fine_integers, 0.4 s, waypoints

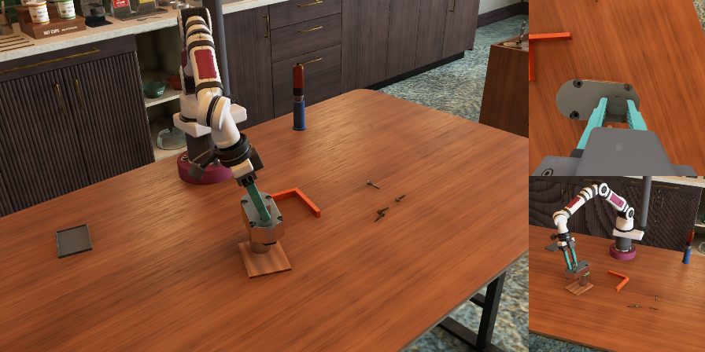R 475 -149 154, 12 30 -95, 92 -40 -1, 30. Camera 1208 -676 737, -70 52 -49, 61 79 -5
47487,-14941,15423,-24512,-16078,-3948,2986

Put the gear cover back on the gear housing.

47487,-14942,15322,-24512,-16079,-3948,4086
